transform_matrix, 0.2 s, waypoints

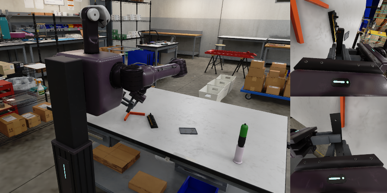R 442 64 134, -23 46 -85, 36 -78 -52, 22. L 462 79 131, 36 -78 -50, 22 -45 86, 17. Base. Camera -654 -758 719, 79 51 -35, 55 -84 2
right matrix: 0.904 0.357 -0.233 0.442 0.427 -0.777 0.463 0.064 -0.016 -0.519 -0.855 0.134; gripper: 0.022
left matrix: 0.905 0.219 0.364 0.462 0.425 -0.453 -0.784 0.079 -0.007 0.864 -0.503 0.131; gripper: 0.017
base: 0.000 0.000 0.000

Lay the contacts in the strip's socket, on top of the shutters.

right matrix: 0.904 0.358 -0.232 0.441 0.427 -0.776 0.465 0.064 -0.013 -0.519 -0.855 0.134; gripper: 0.010
left matrix: 0.905 0.219 0.364 0.463 0.425 -0.452 -0.784 0.079 -0.007 0.865 -0.502 0.132; gripper: 0.032
base: 0.000 0.000 -0.001
